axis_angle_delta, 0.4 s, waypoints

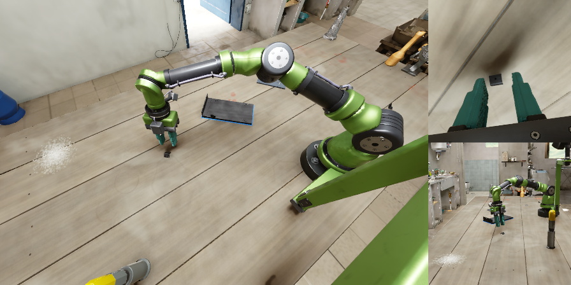R 374 441 59, -13 11 -99, -66 -75 1, 34. Camera 37 463 531, 43 -28 -85, -55 -84 0

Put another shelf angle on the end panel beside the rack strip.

position: -0.2 1.2 -2.1; rotation: 0.96 0.11 0.26 0.6
